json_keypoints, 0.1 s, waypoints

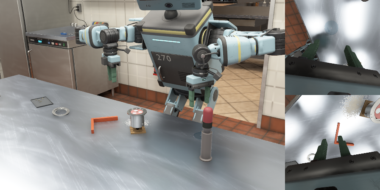R 456 -122 206, 0 1 -100, 37 93 1, 30. L 396 322 161, 0 -1 -100, 92 -40 0, 69. Base. Camera 1466 872 630, -73 -59 -34, -62 79 -3
{"right": {"points": [456.1, -122.9, 326.4, 447.1, -145.5, 206.2, 465.7, -98.8, 206.6]}, "left": {"points": [396.3, 323.1, 280.6, 436.9, 304.6, 160.6, 355.0, 340.1, 160.6]}, "base": [0.0, 0.0, 0.000]}

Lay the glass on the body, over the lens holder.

{"right": {"points": [441.9, -168.9, 342.3, 430.8, -190.9, 222.2, 453.0, -145.8, 222.4]}, "left": {"points": [393.3, 328.1, 254.0, 438.5, 315.0, 134.2, 349.3, 340.8, 133.7]}, "base": [-0.2, 0.5, 0.000]}
